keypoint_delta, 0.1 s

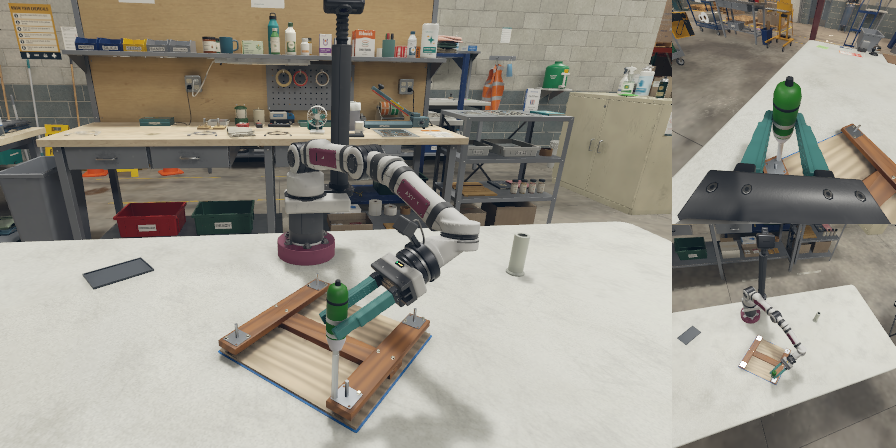R 4 342 490, -81 40 -43, -47 0 89, 31. Camera 1278, 1 36 93, 100 -2 0

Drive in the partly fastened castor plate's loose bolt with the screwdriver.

R500502500485500528514501473
